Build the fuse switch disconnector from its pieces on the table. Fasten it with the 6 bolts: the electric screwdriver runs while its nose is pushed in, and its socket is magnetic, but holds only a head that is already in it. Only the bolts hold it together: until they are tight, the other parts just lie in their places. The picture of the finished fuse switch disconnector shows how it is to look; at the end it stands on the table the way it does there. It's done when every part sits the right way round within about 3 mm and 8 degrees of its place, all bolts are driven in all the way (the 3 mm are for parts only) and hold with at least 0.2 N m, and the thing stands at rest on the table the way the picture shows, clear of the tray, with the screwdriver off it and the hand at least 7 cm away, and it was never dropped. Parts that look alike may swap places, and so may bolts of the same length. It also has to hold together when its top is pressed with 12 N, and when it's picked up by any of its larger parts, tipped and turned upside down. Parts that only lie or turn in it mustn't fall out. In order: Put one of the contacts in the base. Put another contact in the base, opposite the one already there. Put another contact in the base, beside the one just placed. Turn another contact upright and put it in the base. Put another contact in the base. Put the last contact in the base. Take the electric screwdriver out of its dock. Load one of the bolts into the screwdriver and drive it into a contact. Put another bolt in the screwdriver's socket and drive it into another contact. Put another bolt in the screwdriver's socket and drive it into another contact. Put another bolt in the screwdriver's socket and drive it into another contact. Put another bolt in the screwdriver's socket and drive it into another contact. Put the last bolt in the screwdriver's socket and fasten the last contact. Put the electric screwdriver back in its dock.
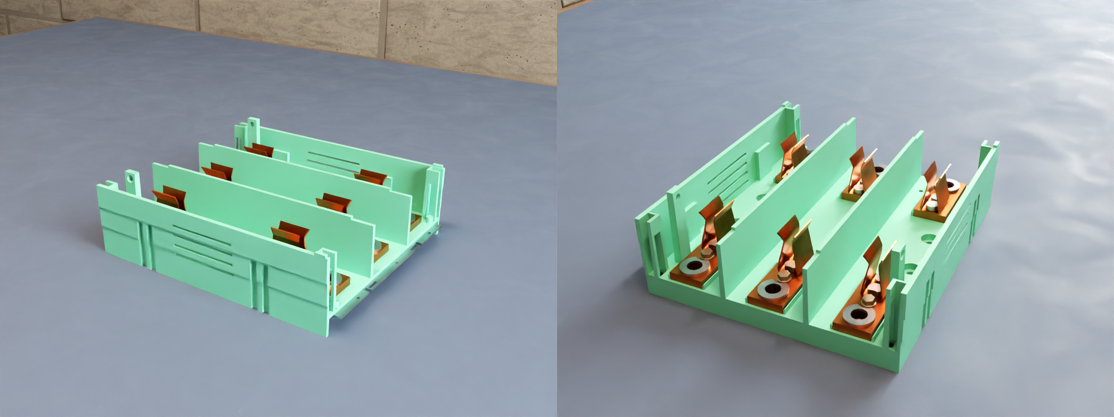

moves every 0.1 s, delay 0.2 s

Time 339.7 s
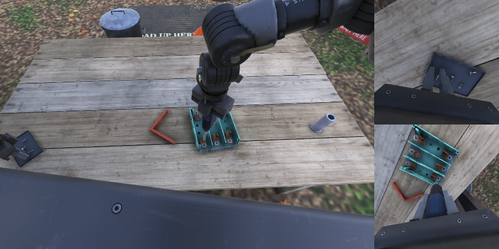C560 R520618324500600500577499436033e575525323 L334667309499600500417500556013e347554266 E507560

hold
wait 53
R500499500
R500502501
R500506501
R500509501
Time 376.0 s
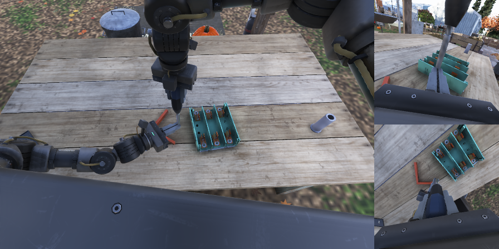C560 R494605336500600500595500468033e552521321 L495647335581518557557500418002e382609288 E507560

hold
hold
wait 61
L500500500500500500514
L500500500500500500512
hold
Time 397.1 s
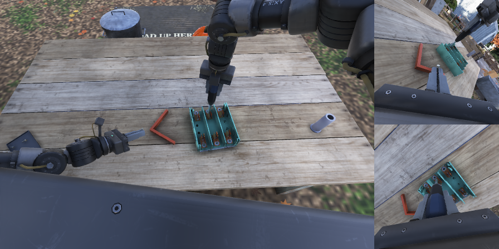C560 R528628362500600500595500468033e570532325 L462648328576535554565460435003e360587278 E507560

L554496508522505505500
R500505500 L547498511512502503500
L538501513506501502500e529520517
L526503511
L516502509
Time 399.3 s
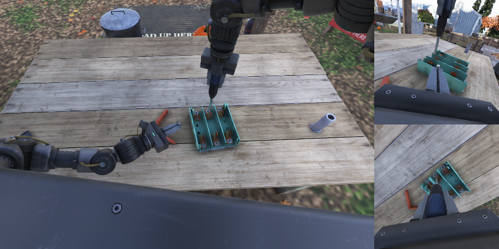C560 R527614361500600500595500468033e571523323 L495647335580518557558501418003e382610288 E507560

R454479467
R452482464
R453485464e467486492
R458487467e468483490
R465489470
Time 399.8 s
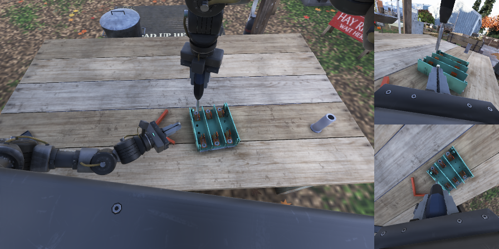C560 R510603349500600500595500468033e563516321 L495647335580518557558500418003e382610288 E507560

R475490475 L500500500
R484493483
R493496492
hold
hold
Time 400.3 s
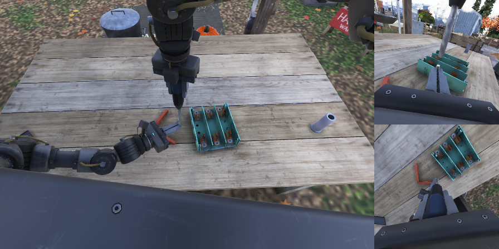C560 R495598335500600500595500468033e552510317 L495646335580518557558500418003e383609288 E507560

R500498500
hold
hold
hold
hold
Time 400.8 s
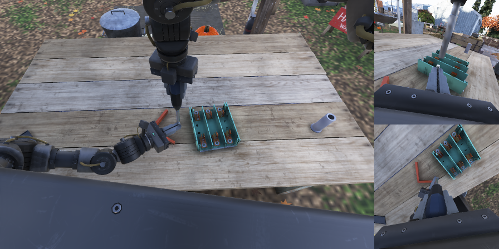C560 R494598335500600500595500468033e551510317 L495646335580518557558500418003e382609288 E507560

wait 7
R500500500
R501504500
R502509501
R502511501
R501511500
R501508500
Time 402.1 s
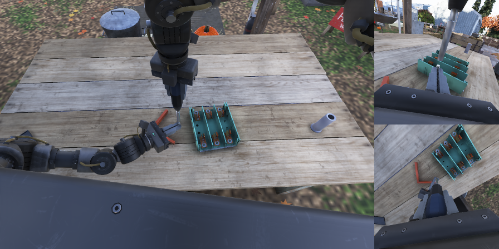C560 R495601335500600500595500468033e551511318 L495646335580518557558500418003e382609288 E507560

R500505499500505500500 L500499499
R500502500500524500500
R500501499500542500500
R500500500500552500500
R500500500500542500500
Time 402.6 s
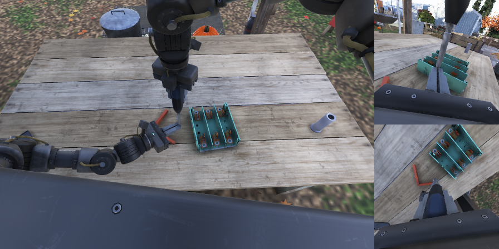C560 R495604335500600500591500458033e551515319 L495646335580518557558500418003e382609288 E507560

R500500500500507500500
R500499499500470500500
R500499499500448500500
R500499499500442500500
R500500499500443500500
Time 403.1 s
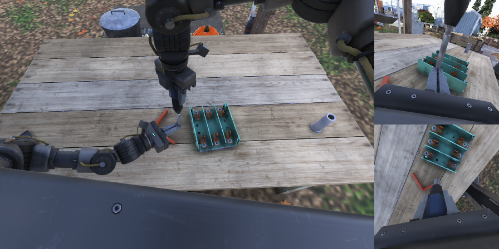C560 R495605335500600499578499437033e551518320 L495646335580518557558500418002e382609288 E507560

R501500500500442500500
R501500500500447500500
R501500500500455500500
R500500499500486500500
R500500499500522500500
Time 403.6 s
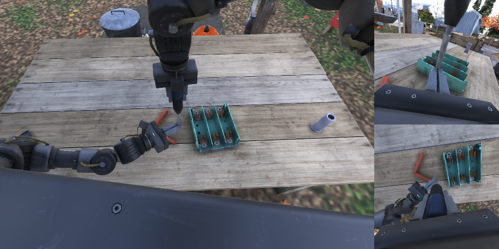C560 R495605335500600499597500523033e550513318 L495647335580518557558500418002e382609288 E507560

R500500499500534500500
R501500500500522500500
hold
hold
hold
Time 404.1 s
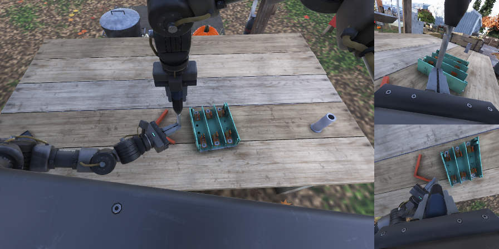C560 R495605335500600500600500504033e551514318 L495647335580518557558500418002e382609288 E507560

Re503518507
L500499500
hold
hold
hold
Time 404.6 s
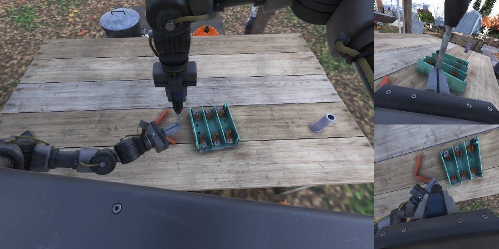C560 R495605335500600500600500504033e552519320 L495647335580518557558500418002e382609288 E507560

hold
hold
hold
hold
hold
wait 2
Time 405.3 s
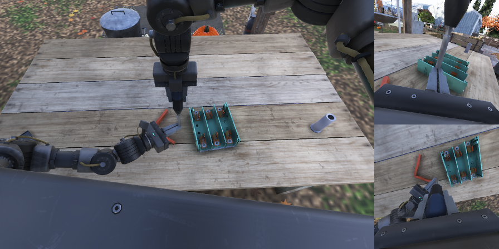C560 R495605335500600500600500504033e552519320 L495647335580518557558500418002e382610288 E507560

hold
hold
hold
hold
hold
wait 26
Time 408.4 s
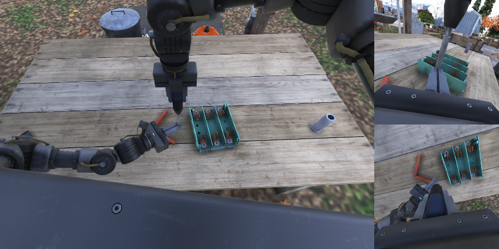C560 R495606335500600500600500504033e552520321 L495647335580518557558500418002e382610288 E507560

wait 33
L500500500500500500514
L500500500500500500512
hold
hold
hold
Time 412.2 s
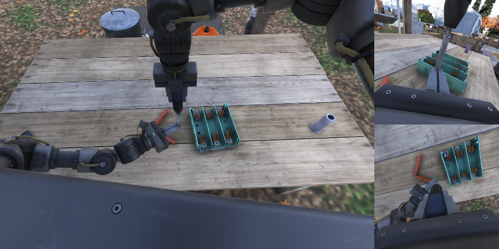C560 R495606335500600500600500504033e552520321 L495647335580518557558500418002e382610288 E507560

hold
L500500499
L496499496
L490498493
R505499498 L477497490
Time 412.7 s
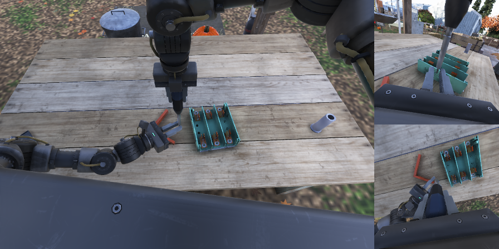C560 R495606335500600500600500504033e552520320 L495647335580518557558500418014e382610288 E507560

R513499496e513492500 L464497488499500501505
R527498493e525484498 L452500491497500503500
R541497491e537481497 L447503494495500506500
R552497488 L444506497494500508497
R558498487 L442506497492500510500
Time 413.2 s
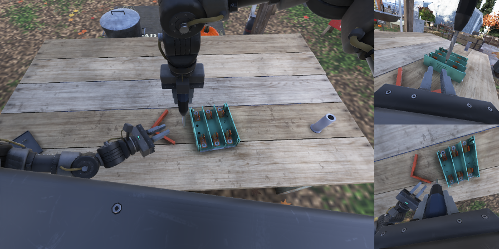C560 R499606334500600500600500504033e556517320 L483646331580520556558500418019e373603283 E507560

R559500486 L441507498491500512500
R555503487e551498494 L442506498490500513500
R545509489 L441505498490499513500
R532514493 L441505498490499513500
R517522496 L441503498490499513500
